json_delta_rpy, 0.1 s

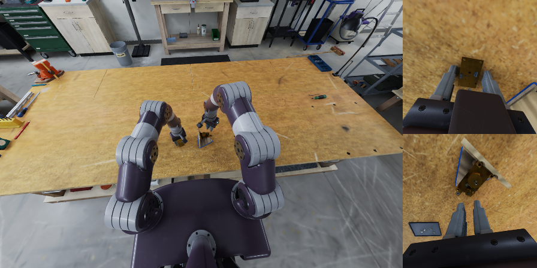R 514 -115 124, 6 -4 -100, 66 75 1, 18. L 494 94 13, 1 -2 -100, 37 -93 2, 52. Base. Camera 13 -7 846, 54 -5 -84, -10 -99 0

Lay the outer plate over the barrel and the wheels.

{"left": {"grip": 0.13}}
